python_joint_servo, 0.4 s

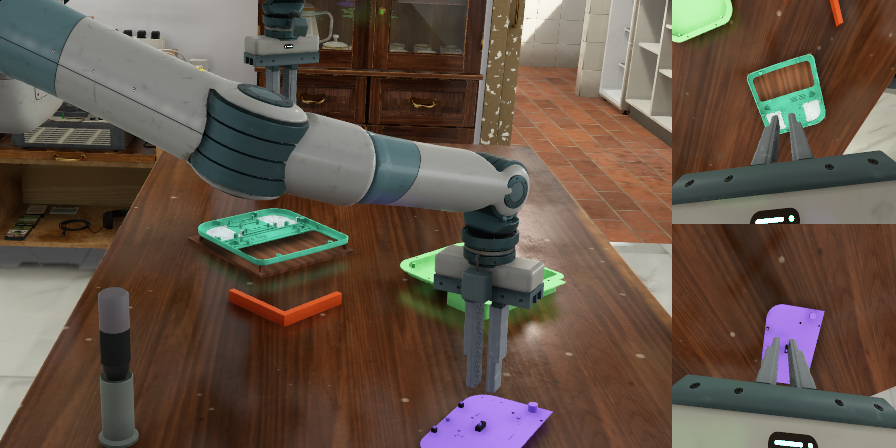R joints 74 34 -90 68 -103 75 -20, 732 -300 63, 5 -3 -100, 82 -57 6, 15. L joints 87 66 -91 130 -94 88 4, 456 327 231, 0 0 -100, -87 -50 0, 17. Torso joints 763. Base. Camera 476 -1393 654, 5 94 -33, 100 -4 4
right.servo_j([1.284, 0.590, -1.576, 1.180, -1.791, 1.303, -0.341])
right.gripper.move(0.015)
left.servo_j([1.511, 1.157, -1.582, 2.275, -1.640, 1.533, 0.072])
left.gripper.move(0.017)
torso.move(0.763)
base.move(0.000, 0.000, 0.000)

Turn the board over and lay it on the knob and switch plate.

right.servo_j([1.285, 0.589, -1.577, 1.184, -1.794, 1.305, -0.335])
left.servo_j([1.510, 1.162, -1.582, 2.275, -1.641, 1.530, 0.067])
base.move(0.007, -0.025, 0.001)
